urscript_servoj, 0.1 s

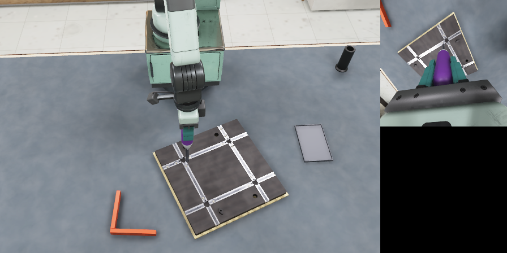R joints 2 27 6 123 -6 30 -84, 394 -7 207, 0 0 -100, -100 -4 0, 34. Camera 1001 -31 1071, -58 3 -81, 5 100 0
servoj([0.0305, 0.4671, 0.1072, 2.1438, -0.0980, 0.5311, -1.4606])
rq_move(163)

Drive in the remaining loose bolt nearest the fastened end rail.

servoj([0.0079, 0.4218, 0.1134, 2.1978, -0.0952, 0.5243, -1.4313])
rq_move(189)
